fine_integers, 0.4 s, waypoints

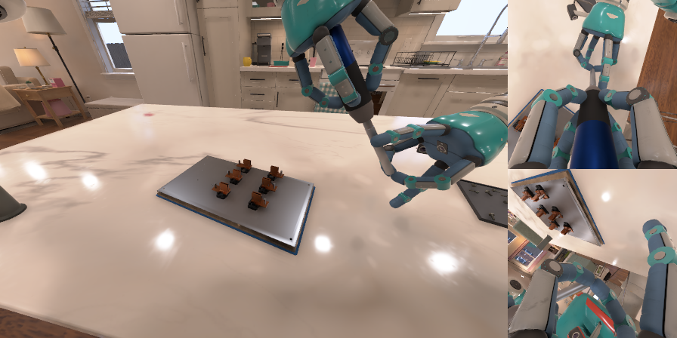R 390 -181 109, -17 80 -58, -98 -20 0, 0, tips 0 -6 110, 75 0 122, 0 6 110, -75 0 122. L 409 -99 223, -13 -60 -79, -34 -72 60, 23, tips 0 19 121, 18 0 121, 0 -18 121, -19 0 122. Base. Camera 166 7 263, 83 7 -56, 8 -100 0
39027,-18141,10871,-18391,14964,9538,0,0,-629,11034,7548,0,12152,0,642,11040,-7515,0,12202,40922,-9890,22306,24339,-4806,-99,2347,0,1905,12147,1759,0,12145,0,-1782,12143,-1932,0,12156,0,0,0

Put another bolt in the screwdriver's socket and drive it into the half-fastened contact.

39018,-18116,10914,-18395,14958,9530,1333,0,-1458,11070,8698,0,11503,0,1302,11063,-8615,0,11652,40922,-9918,22347,24341,-4802,-82,892,0,-889,10155,-2042,-100,9041,-100,2118,8745,1966,-100,8857,0,0,1
